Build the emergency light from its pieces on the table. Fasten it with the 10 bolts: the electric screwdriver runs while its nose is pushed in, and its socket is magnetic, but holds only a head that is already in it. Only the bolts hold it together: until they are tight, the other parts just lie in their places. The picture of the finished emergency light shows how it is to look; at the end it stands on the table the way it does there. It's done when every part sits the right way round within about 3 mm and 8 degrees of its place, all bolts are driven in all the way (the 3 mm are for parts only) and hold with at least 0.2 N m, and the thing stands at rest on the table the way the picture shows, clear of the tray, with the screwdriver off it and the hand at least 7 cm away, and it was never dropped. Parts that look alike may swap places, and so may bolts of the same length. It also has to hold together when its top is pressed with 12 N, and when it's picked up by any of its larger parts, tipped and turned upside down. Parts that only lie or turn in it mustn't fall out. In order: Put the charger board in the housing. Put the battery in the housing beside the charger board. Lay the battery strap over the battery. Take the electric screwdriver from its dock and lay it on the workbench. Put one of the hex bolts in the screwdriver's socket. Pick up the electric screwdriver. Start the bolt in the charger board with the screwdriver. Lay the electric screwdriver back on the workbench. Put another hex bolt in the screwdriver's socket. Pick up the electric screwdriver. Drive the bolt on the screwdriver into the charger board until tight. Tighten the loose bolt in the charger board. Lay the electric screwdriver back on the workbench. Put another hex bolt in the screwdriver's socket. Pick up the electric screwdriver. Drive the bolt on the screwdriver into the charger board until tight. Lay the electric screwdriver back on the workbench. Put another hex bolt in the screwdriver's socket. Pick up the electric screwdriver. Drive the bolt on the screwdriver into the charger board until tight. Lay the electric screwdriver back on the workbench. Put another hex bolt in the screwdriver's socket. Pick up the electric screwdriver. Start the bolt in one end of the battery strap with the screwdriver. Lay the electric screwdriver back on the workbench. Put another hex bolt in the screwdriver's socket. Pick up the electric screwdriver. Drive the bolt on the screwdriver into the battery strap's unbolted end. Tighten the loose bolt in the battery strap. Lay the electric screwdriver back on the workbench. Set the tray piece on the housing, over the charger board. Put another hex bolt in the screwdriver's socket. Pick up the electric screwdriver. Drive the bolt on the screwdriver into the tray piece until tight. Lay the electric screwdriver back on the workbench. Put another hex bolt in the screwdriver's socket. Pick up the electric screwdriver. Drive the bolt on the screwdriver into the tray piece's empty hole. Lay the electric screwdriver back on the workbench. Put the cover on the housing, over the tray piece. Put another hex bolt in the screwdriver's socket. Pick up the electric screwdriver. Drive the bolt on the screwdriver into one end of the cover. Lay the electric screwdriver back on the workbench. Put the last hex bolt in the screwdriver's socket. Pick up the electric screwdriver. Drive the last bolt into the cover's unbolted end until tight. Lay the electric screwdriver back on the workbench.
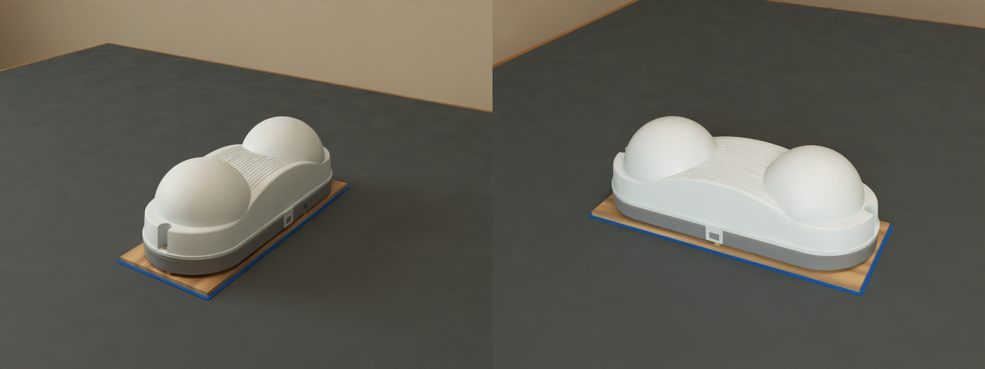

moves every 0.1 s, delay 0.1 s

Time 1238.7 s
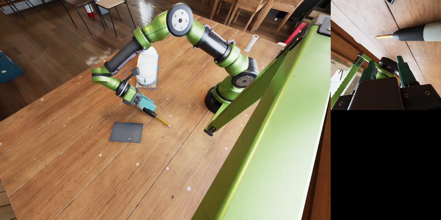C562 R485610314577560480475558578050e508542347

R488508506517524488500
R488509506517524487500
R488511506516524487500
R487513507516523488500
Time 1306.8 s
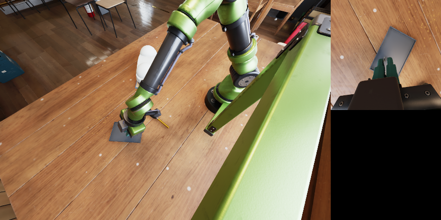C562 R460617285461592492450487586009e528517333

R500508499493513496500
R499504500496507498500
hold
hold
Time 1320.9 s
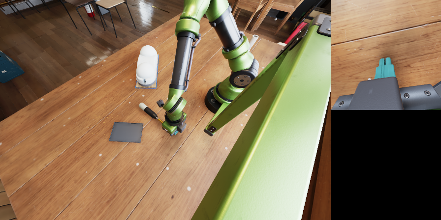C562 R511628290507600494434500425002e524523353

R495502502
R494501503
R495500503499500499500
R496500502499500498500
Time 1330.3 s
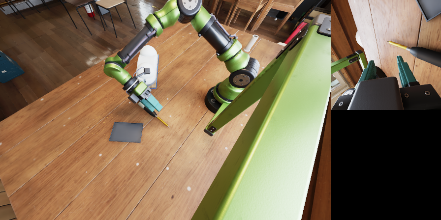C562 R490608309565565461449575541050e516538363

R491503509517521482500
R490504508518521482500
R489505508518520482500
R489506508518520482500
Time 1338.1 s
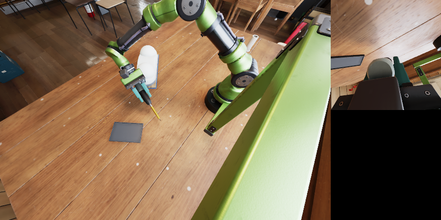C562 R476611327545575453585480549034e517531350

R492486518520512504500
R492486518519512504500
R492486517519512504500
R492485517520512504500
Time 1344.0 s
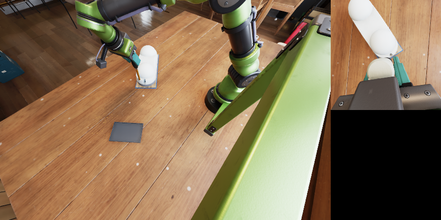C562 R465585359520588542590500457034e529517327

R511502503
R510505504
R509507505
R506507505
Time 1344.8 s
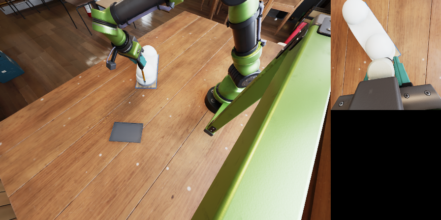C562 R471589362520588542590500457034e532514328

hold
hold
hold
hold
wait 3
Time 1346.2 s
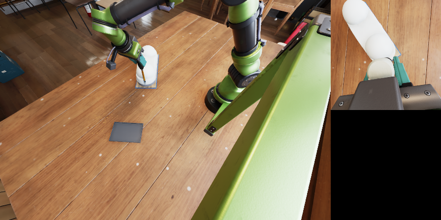C562 R471589362520588542590500457034e532514328

hold
hold
hold
hold
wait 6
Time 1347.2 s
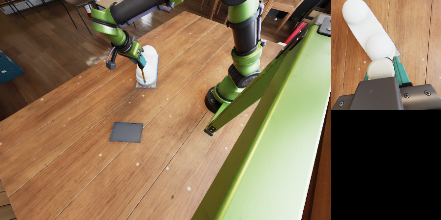C562 R471589362520588542590500457034e532514328

hold
hold
hold
hold
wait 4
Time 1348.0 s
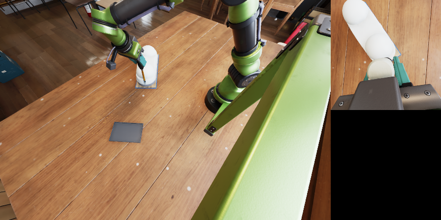C562 R471589362520588542590500457034e532514328

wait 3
R500500500
R500501500
R500503500
R499504500
R499504500
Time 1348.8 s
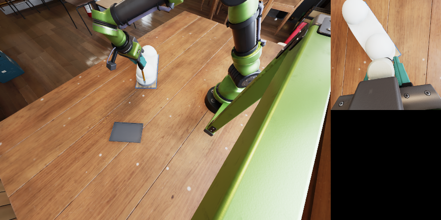C562 R470590362520588542590500457034e532514328

R499503501
R500503501
R500502501
R500501501
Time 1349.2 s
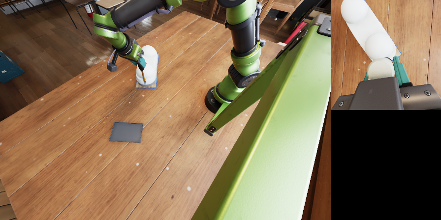C562 R470592362520588542590500457034e531515328

R500501501
R500501500
R500501500
R500502500
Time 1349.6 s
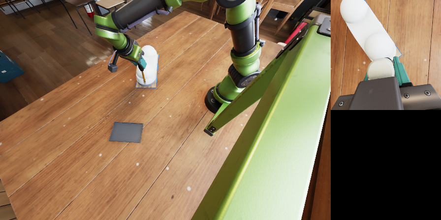C562 R470592363520588542590500457034e531515328

R500504500
R500505500
R500505500
R500499500
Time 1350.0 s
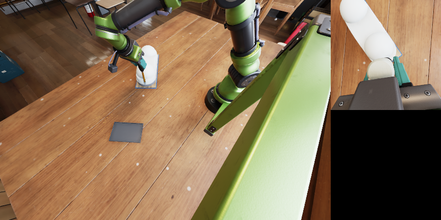C562 R470593363520588542590500457034e531515328

hold
hold
hold
hold
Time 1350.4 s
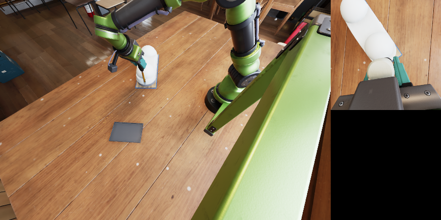C562 R470593363520588542590500457034e531515328

hold
hold
hold
R500503500
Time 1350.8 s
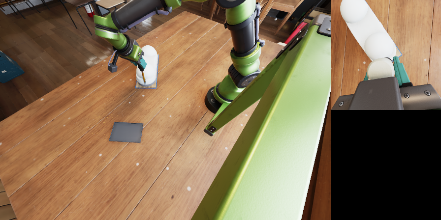C562 R470593363520588542590500457034e531515328

R500505500
R501505501
R500504501
hold
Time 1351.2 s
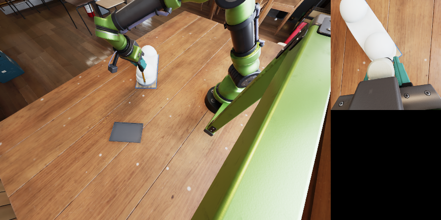C562 R470593363520588542590500457034e531515328

hold
R500504500
hold
hold
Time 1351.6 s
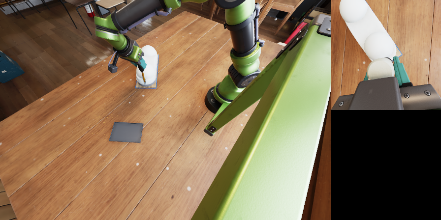C562 R470593363520588542590500457034e531515328

R501503500
hold
hold
R501504501
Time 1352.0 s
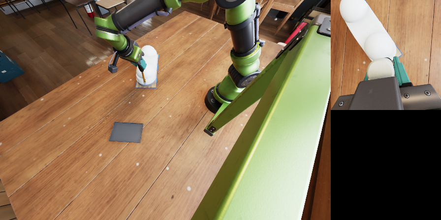C562 R470593362520588542590500457034e531515328

hold
hold
R499500501
hold
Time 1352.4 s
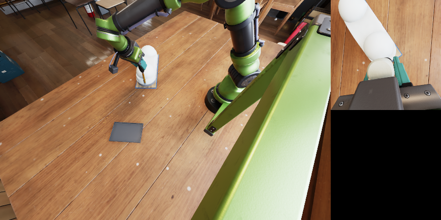C562 R470594363520589542590500457034e531515329

R499500501
R499500500
hold
R500500499
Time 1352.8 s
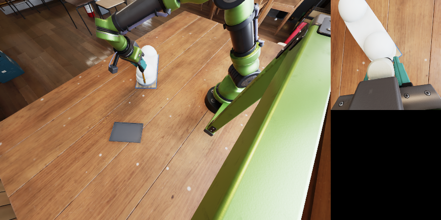C562 R470594363520589542590499457034e530515329

hold
R500500500
hold
R500500501
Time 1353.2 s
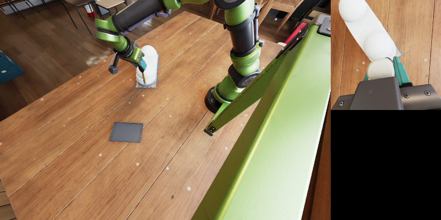C562 R470594362520588542590500457034e531515328

hold
hold
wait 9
R499501500
hold
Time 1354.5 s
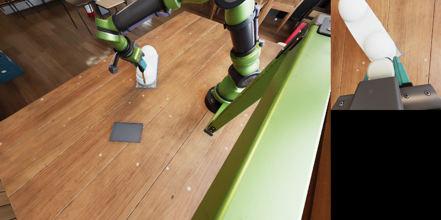C562 R470594363520589542590500457034e531515328

R500502501
R500502501
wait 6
R500503501
hold
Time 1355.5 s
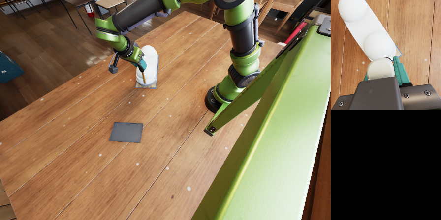C562 R470594363520589542590500457034e530515329

R500504501
hold
hold
hold
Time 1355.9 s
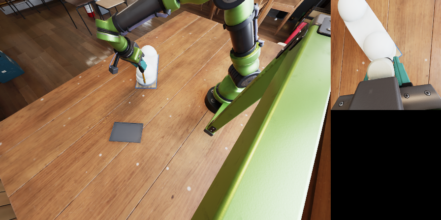C562 R470595363520589542590500457034e530516329

R500503501
hold
R500504501
hold
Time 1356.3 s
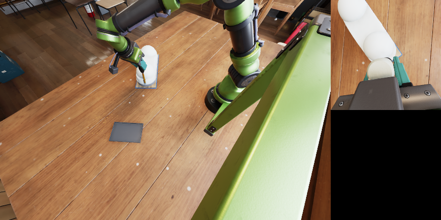C562 R470595363520589542590499457034e530516329

hold
hold
hold
hold
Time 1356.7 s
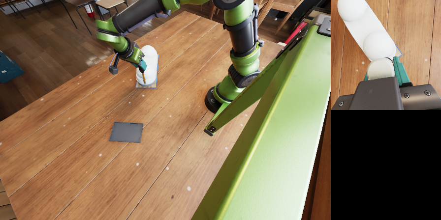C562 R470595363520589542590499457034e530516329

R500504501
hold
hold
hold
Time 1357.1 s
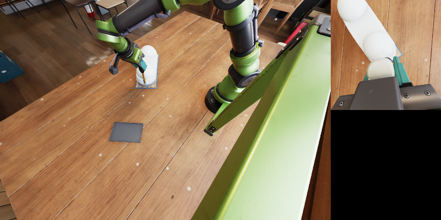C562 R470595363520589542590499457034e530516329

hold
hold
hold
hold
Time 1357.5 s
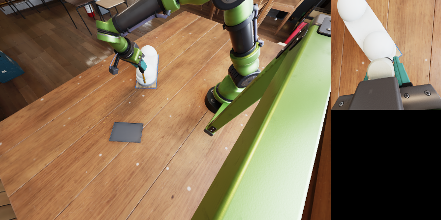C562 R470595363520589542590499457034e530516329

hold
R500502500
hold
R500502501
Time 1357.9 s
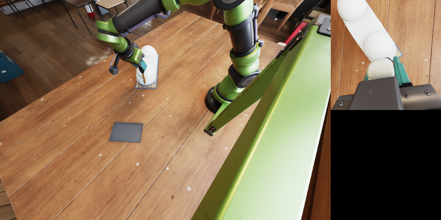C562 R470595363520588542590499457034e530516328

R500502501
hold
hold
hold
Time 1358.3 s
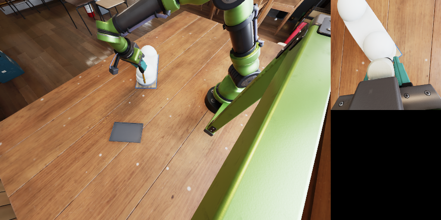C562 R470595363520589542590500457034e530516328

hold
hold
hold
hold
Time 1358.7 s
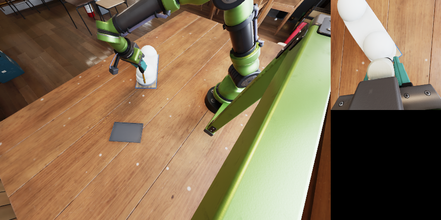C562 R470595363520588542590500457034e530516328

hold
R500503501
R500504501
hold
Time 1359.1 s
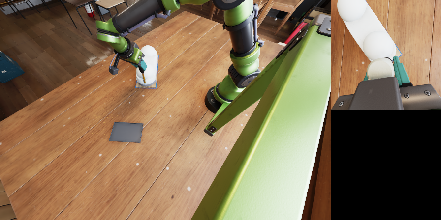C562 R470595363520589542590499457034e530516328

hold
hold
R500504501
hold
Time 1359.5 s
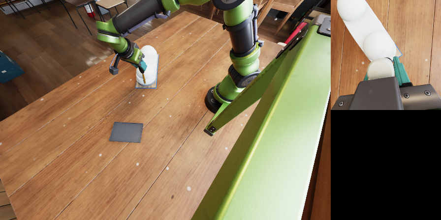C562 R470596363520589542590499457034e530516328

hold
hold
hold
hold
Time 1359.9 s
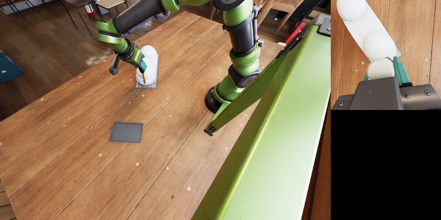C562 R470596363520589542590499457034e530516328

R500504501
hold
hold
hold
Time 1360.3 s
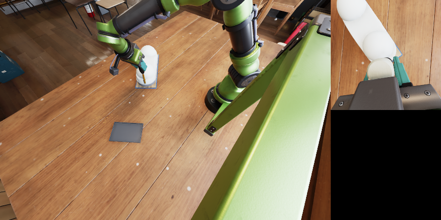C562 R470596363520588542590499457034e530516328

hold
hold
hold
hold
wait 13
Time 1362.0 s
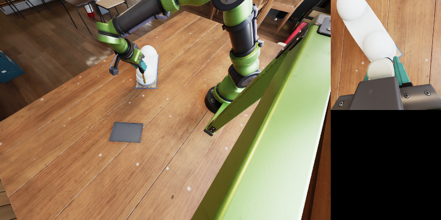C562 R470596363520588542590499457034e530516328

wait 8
R500501501
R500495501
R499486500
R499474500500499500500
R499470497497497499500
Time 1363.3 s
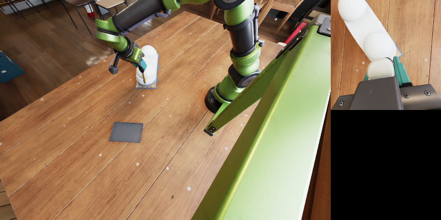C562 R470593363520588542590500457034e531515328

R501476492493495499500
R502486487488493498500
R503497482483490496500
R505506479480488495500
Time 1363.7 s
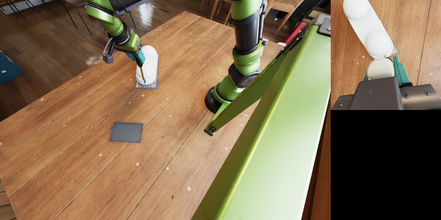C562 R470583359519592534593494465034e535512330

R506511476479487495500
R506514475478486495500
R506515476477486495500
R506515476477486495500
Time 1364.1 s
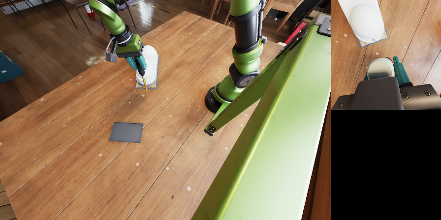C562 R473588349522597507597479489034e535512334

R506516476477486495500
R506517475478486495500
R506518476478486495500
R506518476477486495500
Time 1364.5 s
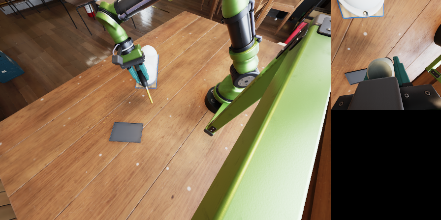C562 R475595338531593479594473518034e530516339

R506518476477487495500
R506518477478487495500
R506518478478486495500
R507519478478486496500
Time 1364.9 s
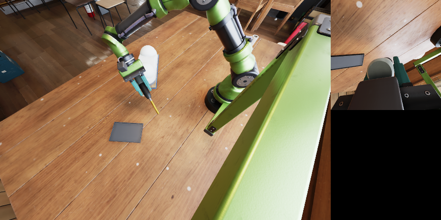C562 R478604327544578456586477547034e522524345

R507520479478487496500
R507520481479488495500
R506520483482489496500
R505521488487492498500
